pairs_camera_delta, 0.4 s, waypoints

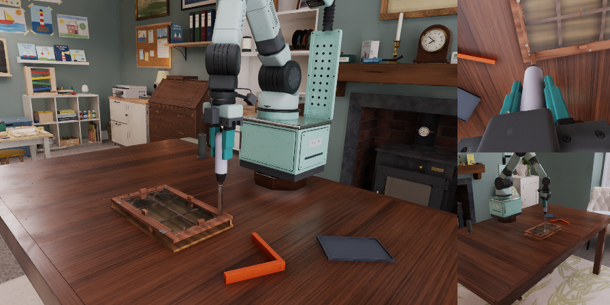R -18 1 798, -3 97 24, -71 -19 68, 31. Camera 395, 3 -97 -25

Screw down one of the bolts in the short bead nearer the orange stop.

position x=-3 y=+2 z=-5 rotation rx=+2.5 ry=+0.2 rz=-0.6 grip=-31
